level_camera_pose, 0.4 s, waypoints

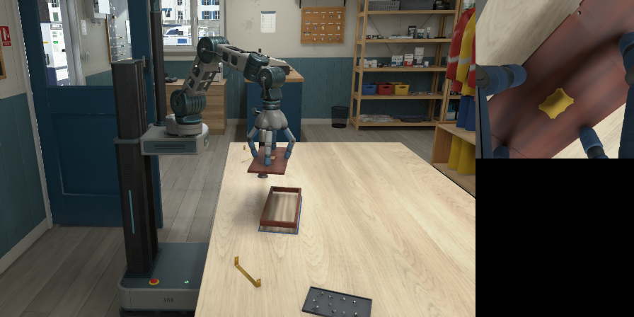R 112 408 1369, 0 100 0, 98 0 -19, 91, tips 0 -54 157, 97 0 156, 0 56 158, -97 0 156. Base. Camera 1374, 0 30 95, 100 1 0
R528602592500600500598500481091t500500500i500500500m500500500r500500500 B500500500

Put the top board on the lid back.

R528634592500600500598500482076t500534490m500449481
